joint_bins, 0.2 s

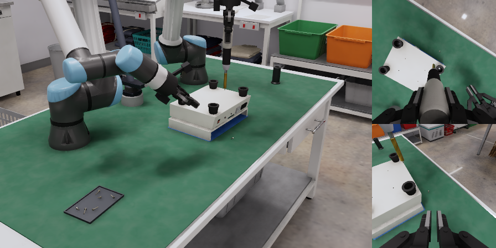R joints -21 -14 143 140 40 -71, 479 -236 196, 38 67 -63, 84 -54 -8, 8. L joints 35 18 63 82 90 65, 497 -44 385, 0 0 -100, 50 -86 0, 34. Camera 1165 -1284 704, -51 75 -43, 83 56 1

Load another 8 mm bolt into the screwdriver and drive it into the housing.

111 121 121 89 147 109 25 120 106 164 142 128 120 74
